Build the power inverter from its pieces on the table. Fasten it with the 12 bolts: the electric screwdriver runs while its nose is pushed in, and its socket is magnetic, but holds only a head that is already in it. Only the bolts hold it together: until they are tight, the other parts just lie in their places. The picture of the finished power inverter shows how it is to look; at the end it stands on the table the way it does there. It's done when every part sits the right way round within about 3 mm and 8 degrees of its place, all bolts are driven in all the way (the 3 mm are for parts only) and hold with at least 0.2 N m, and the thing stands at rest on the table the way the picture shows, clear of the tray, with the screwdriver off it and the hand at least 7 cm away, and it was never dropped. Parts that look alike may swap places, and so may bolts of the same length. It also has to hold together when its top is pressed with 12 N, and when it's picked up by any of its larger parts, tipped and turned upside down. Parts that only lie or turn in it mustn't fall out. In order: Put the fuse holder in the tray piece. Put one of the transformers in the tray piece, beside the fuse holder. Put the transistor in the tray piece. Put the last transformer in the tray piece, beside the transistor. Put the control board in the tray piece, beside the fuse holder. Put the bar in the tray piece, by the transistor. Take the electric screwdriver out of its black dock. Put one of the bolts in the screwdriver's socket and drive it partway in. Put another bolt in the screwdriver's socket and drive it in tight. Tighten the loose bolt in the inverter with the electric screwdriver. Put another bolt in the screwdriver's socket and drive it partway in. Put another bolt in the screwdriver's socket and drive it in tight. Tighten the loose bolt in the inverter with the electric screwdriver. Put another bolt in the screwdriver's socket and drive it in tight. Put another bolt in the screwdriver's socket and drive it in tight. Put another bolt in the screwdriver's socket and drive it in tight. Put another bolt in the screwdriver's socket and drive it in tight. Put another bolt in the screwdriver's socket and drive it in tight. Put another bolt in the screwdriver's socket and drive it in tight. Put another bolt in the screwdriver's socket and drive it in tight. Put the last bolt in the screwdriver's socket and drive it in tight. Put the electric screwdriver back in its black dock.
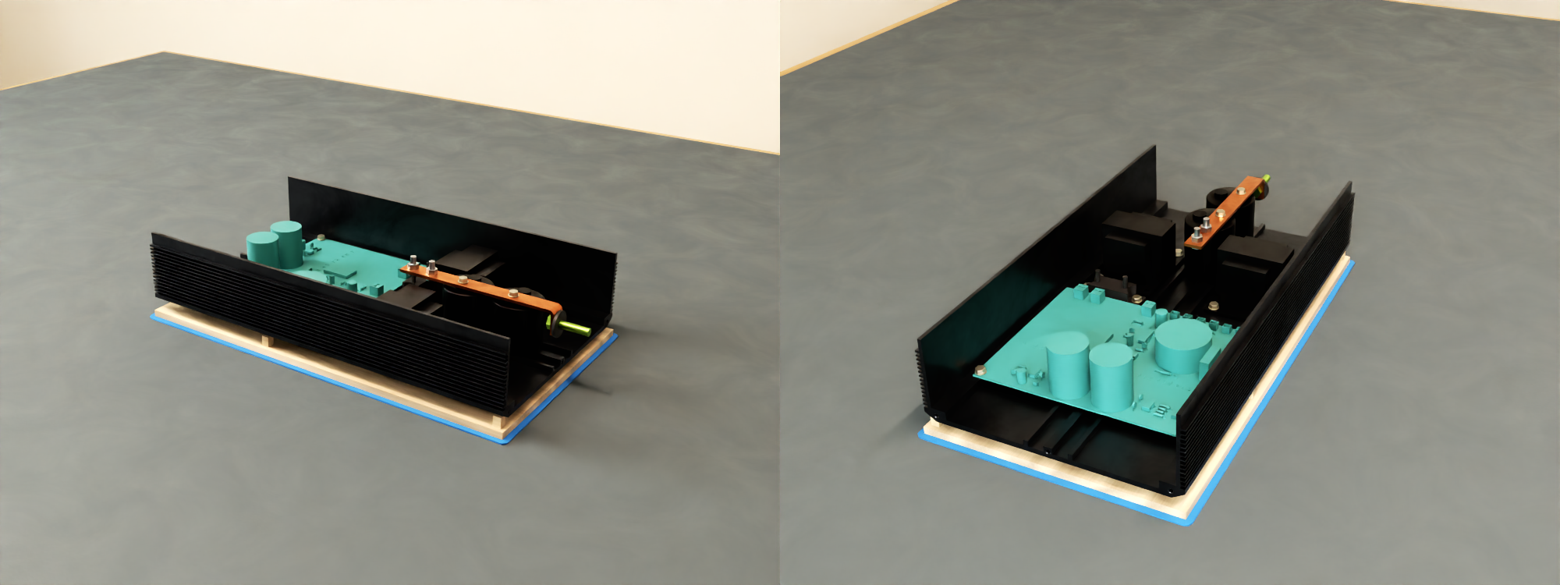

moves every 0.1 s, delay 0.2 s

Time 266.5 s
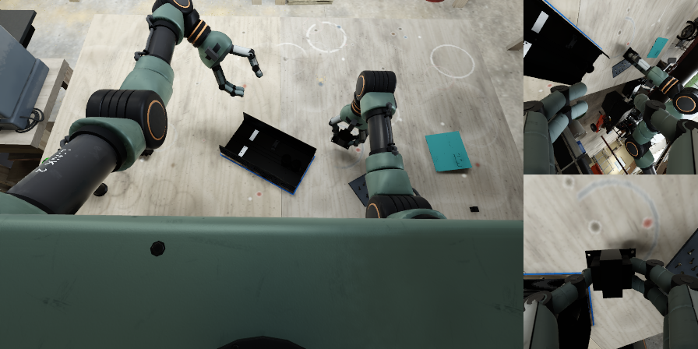C569 R567683356500600500587500451035t500474645i512527646m488527646e565624276 L491642374569566470572437528054t500536645i512465646m488466646e446594311

R500497499
hold
B500502500
B500510500
B500524500
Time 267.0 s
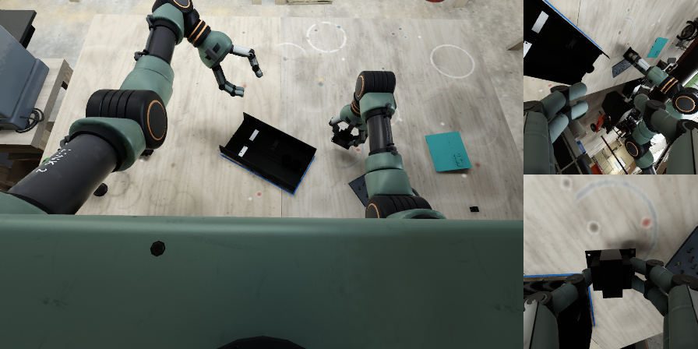C569 R567683356500600500587500451035t500474645i512527646m488527646e564624276 L490642374569566470572437528054t500536645i512465646m488466646e446594311

B499538500
B499549500
B499557500
B499559500
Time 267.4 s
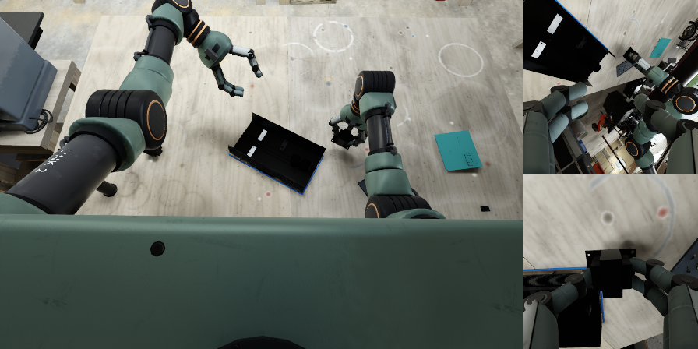C569 R566683356500600500587500451035t500474645i512527646m488527646e562624276 L489642374569566470572437528054t500536645i512465646m488466646e444594311

B498558500
B499551499
B499542499
B500528500
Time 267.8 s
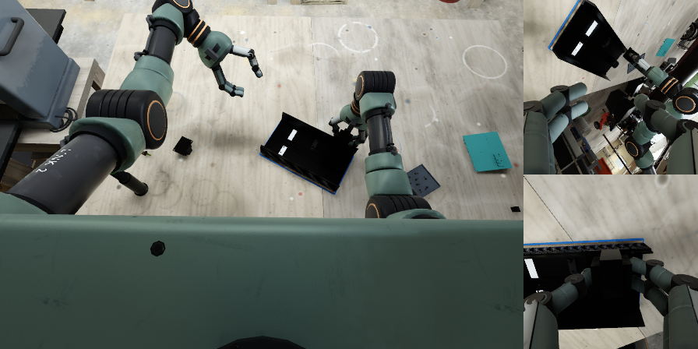C569 R568683356500600500587500451035t500474645i512527646m488527646e566624276 L491642374569565470572436528054t500536645i512465646m488466646e448594311

B500513500
hold
hold
hold
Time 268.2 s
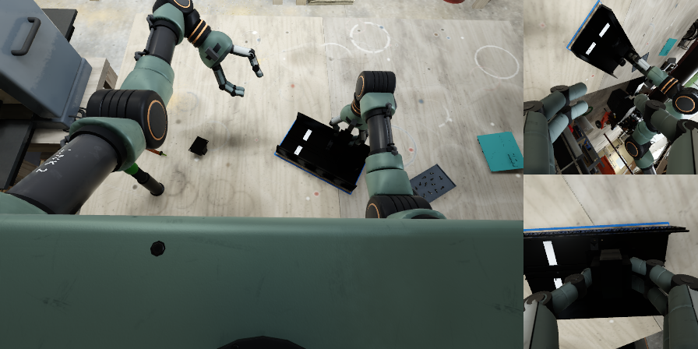C569 R568683356500600500587499451035t500474645i512527646m488527646e567624276 L492642374570565470572436528054t500536645i512465646m488466646e448594311

hold
hold
hold
hold
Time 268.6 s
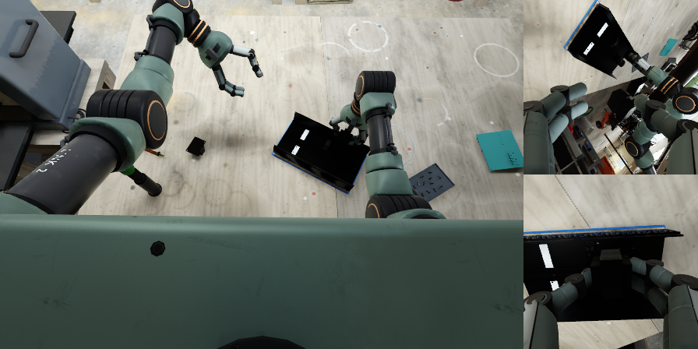C569 R567683356500600500587500451035t500474645i512527646m488527646e564624276 L490642374569566470572437528054t500536645i512465646m488466646e446594311

hold
hold
hold
R499498499
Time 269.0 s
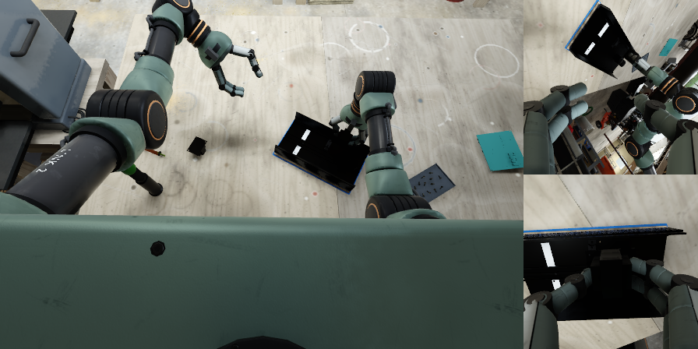C569 R567683356500600500587500451035t500474645i512527646m488527646e564624276 L490642374569566470572437528054t500536645i512465646m488466646e446594311

hold
R499498499
hold
hold
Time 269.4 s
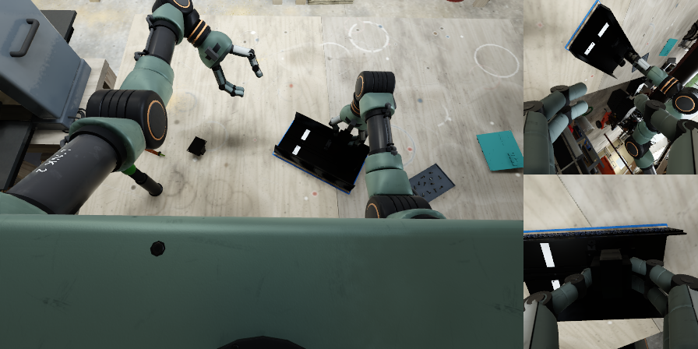C569 R567684356500600500587500451035t500474645i512527646m488527646e565624276 L491642374569566470572437528054t500536645i512465646m488466646e446594311

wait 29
Rm500472489
hold
Ri500472489
hold
hold
hold
hold
Rt500531486
hold
hold
hold
hold
hold
hold
hold
hold
hold
hold
hold
hold
hold
hold
hold
hold
hold
hold
hold
hold
hold
hold
hold
hold
hold
hold
Rt500531487
hold
hold
hold
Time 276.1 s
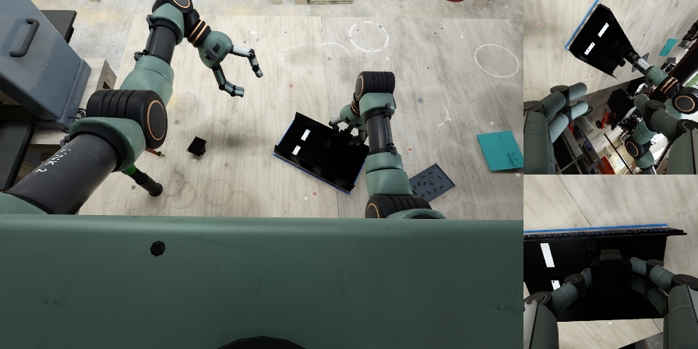C569 R567684356500600500587500451035t500474645i512527646m488527646e565624276 L491642374569566470572437528054t500536645i512465646m488466646e446594311

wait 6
R500500498
R502504498
R503510497500500499500
R503517497
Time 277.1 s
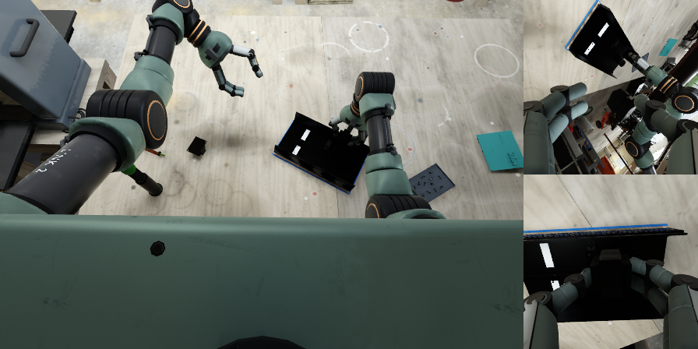C569 R567685356500600500587500451035t500474645i512527646m488527646e565624276 L491642374569566470572437528054t500536645i512465646m488466646e446594311

R501521497
R501522498
R500517499
R500512499
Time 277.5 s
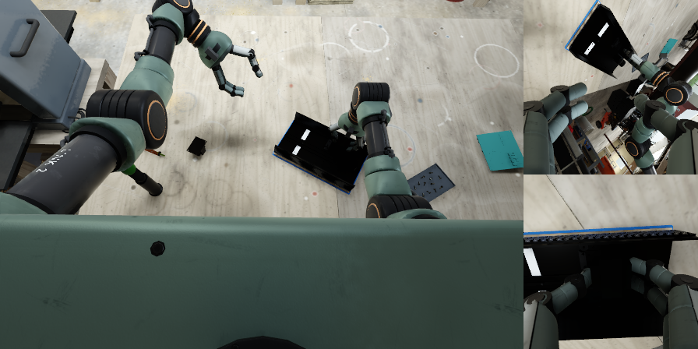C569 R568694355501600499587499451035t500474645i512527646m488527646e565623276 L491642374569566470572437528054t500536645i512465646m488466646e446594311

R500507499
R500502499
R500500499
R500498499
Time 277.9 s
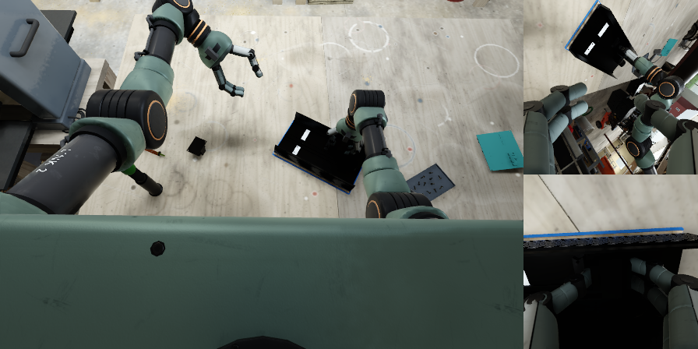C569 R569699355501600499587499451035t500474645i512527646m488527646e565623277 L491642374569566470572437528054t500536645i512465646m488466646e446594311

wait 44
R499497499
hold
hold
R499497498
hold
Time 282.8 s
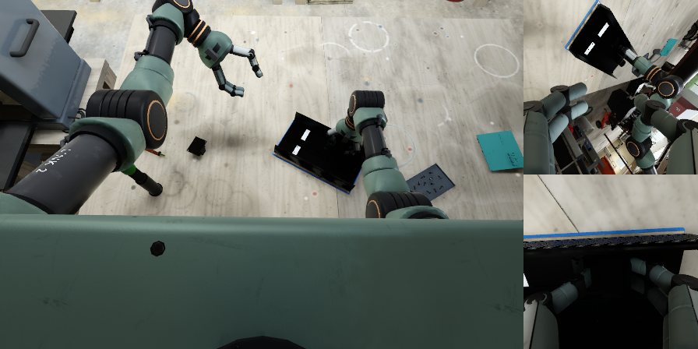C569 R568699355501600499587499451035t500474645i512527646m488527646e565623277 L491642374569566470572437528054t500536645i512465646m488466646e446594311

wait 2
R499498500
R499500499
R499501499
R499502498
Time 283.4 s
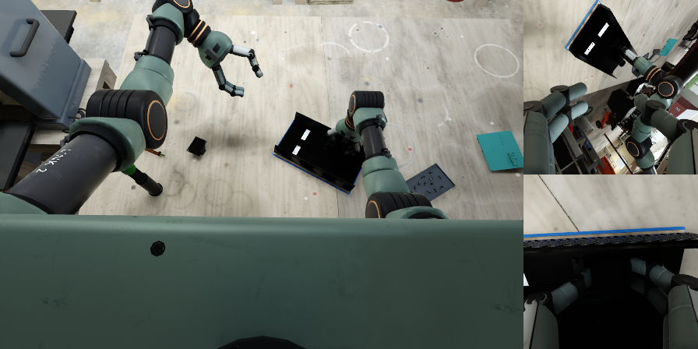C569 R568700355501600500587499451035t500474645i512527646m488527646e565623277 L491642374569566470572437528054t500536645i512465646m488466646e446594311

R499502498
Rt500531485i500476492m500476492
hold
hold
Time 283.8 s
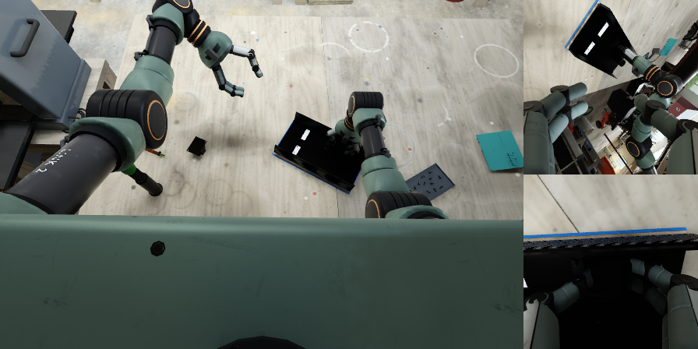C569 R568700356501600500587499451030t500477644i512525645m488524645e565623278 L491642374569566470572437528054t500536645i512465646m488466646e446594312

hold
Rt500525489i500480494m500480494
Rt500510497i500492498m500492498
Rt500499500i500501500m500501500
Rt500498500i500502500m500502500
Rt500497500i500503500m500503500
Rt500496500i500503500m500503500
Rt500494500i500504500m500504500
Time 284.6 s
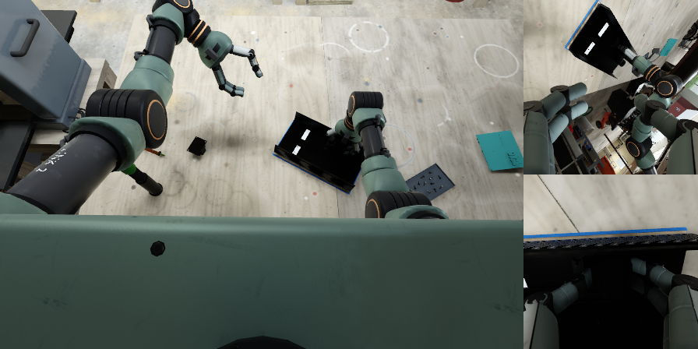C569 R568701356501600500587499451036t500475644i512528646m488528646e565623278 L491642374569566470572437528054t500536645i512465646m488466646e446594312

Rt500494501i500503501
R500498499m500502501
R500494499
R499489500t500496501
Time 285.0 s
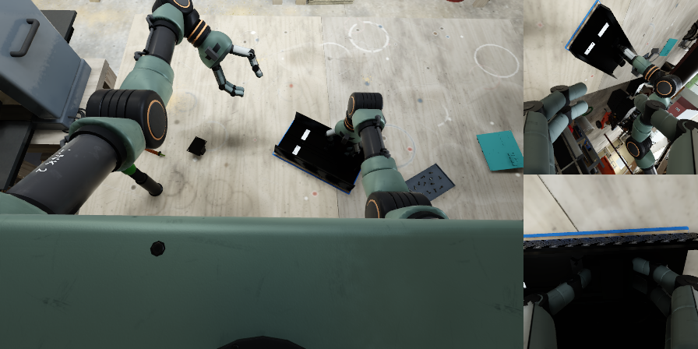C569 R568701355501600499587499451044t500470645i512532646m488531646e565623278 L491642374569566470572437528054t500536645i512465646m488466646e446594311

R500479499t500498500
R500469499
R500464499
R500467498t500501500
